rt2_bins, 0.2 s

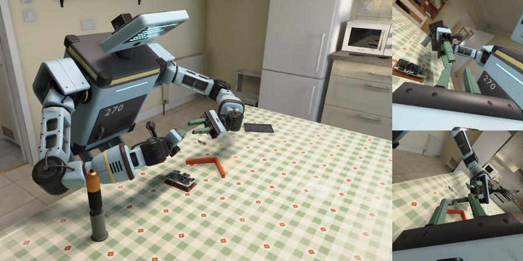R 437 -28 909, -27 94 -19, 56 32 77, 49. L 455 45 933, -34 -94 8, -78 33 53, 30. Base. Camera 1109 -866 1429, -52 74 -41, 81 59 3

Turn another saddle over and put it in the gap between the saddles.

0 132 125 125 122 127 132 158 128 132 146 150 141 121 186 128 128 128
